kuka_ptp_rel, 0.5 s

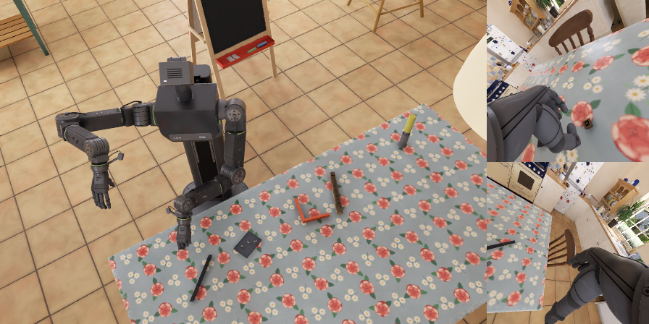R joints 126 63 -99 111 -94 81 -131, 505 -262 1196, 0 0 -100, 100 0 0, 81, tips 13 -10 103, 18 89 104, 3 89 105, -11 90 102, -24 88 86. L joints 24 -2 -44 89 -10 -77 41, 522 -45 809, 5 0 -100, -99 9 -5, 12, tips 14 -22 90, 14 -57 92, 5 -37 62, -8 -34 55, -18 -33 50. Torso joints 732. Base. Camera 1354 347 2513, -60 -6 -80, -1 100 -6

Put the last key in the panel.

L: PTP_REL {A1 -0.15, A2 0.63, A3 -0.77, A4 -3.73, A5 2.57, A6 5.47, A7 -2.56}
L: GRIP(11.8)
